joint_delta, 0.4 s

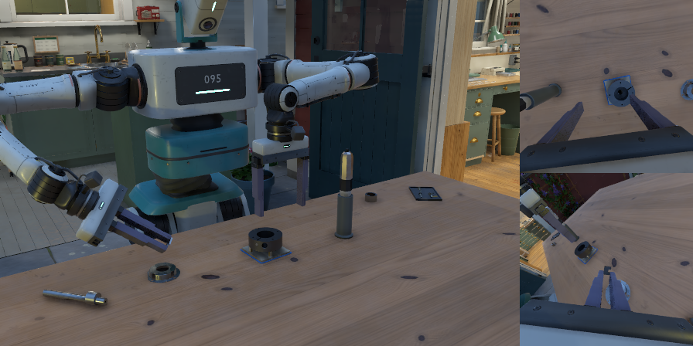R joints 63 92 -93 116 -37 38 -46, 375 -254 82, 28 77 -58, 54 -63 -56, 14. L joints 96 21 -98 105 -86 83 -97, 400 39 111, 0 0 -100, -1 -100 0, 110. Torso joints 311. Base. Camera 1305 -592 540, -81 51 -30, 54 84 -1

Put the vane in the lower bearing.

R476444473416774539150486 B500500500
